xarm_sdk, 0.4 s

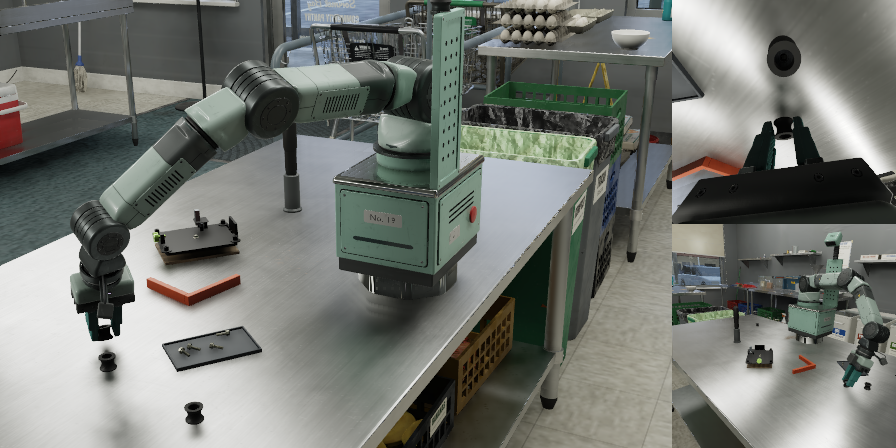R 358 483 31, 29 -21 -93, 58 82 -1, 27. Camera -629 1469 713, 44 -83 -35, -88 -47 -2
arm.set_servo_cartesian([358.5, 483.1, 31.3, -179.6, 20.9, 144.8])
arm.set_gripper_position(245)

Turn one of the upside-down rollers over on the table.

arm.set_servo_cartesian([356.5, 484.2, 21.5, -179.5, 33.6, 144.8])
arm.set_gripper_position(201)
